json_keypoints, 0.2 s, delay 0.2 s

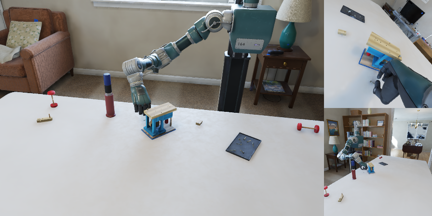R 467 -450 34, -7 2 -100, 86 51 -5, 0, tips 17 37 107, 18 57 108, 7 43 74, -10 40 66, -21 39 59. Base. Camera 1442 -235 662, -85 -12 -51, -15 99 1
{"arm": {"points": [475.2, -452.2, 153.3, 458.6, -455.1, 34.1, 475.7, -444.9, 33.1], "thumb": [17.5, 37.1, 106.7], "index": [18.4, 57.3, 108.1], "middle": [6.7, 43.3, 73.8], "ring": [-10.3, 40.0, 66.1], "little": [-21.4, 38.8, 59.3]}, "base": [0.0, 0.0, 0.000]}

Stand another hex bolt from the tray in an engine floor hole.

{"arm": {"points": [477.5, -450.5, 119.7, 461.0, -455.9, 0.5, 476.6, -442.9, -0.5], "thumb": [17.5, 37.5, 106.8], "index": [18.2, 56.7, 108.0], "middle": [6.7, 43.3, 73.9], "ring": [-10.3, 39.9, 65.6], "little": [-20.6, 39.1, 58.6]}, "base": [0.0, 0.1, 0.000]}
